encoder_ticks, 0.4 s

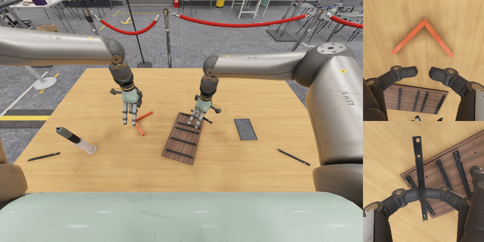R joints 98 22 -113 88 -70 10 16, 556 -115 69, -4 3 -100, -76 65 5, 4, tips 0 -13 129, 23 78 145, 0 8 131, -23 84 143. L joints 114 35 -126 97 -66 16 -40, 558 235 133, 0 0 -100, 98 -17 0, 16, tips 0 17 129, 23 -102 129, 0 -16 130, -23 -102 129. Torso joints 684. Base. Head 0 55. Camera 128 1 639, 57 0 -82, 0 -100 0
3158,2301,766,3045,1253,2167,2229,4,0,-13,129,23,78,145,0,8,131,-23,84,143,3341,2444,618,3152,1295,2235,1589,16,0,17,129,23,-102,129,0,-16,130,-23,-102,129,684,0,0,2048,2047,2673

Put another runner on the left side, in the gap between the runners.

3154,2209,746,2974,1270,2196,2067,0,0,-9,126,23,78,145,0,2,127,-23,88,140,3340,2444,617,3152,1296,2235,1588,15,0,17,128,23,-102,130,0,-16,130,-23,-102,130,684,0,0,2048,2047,2673
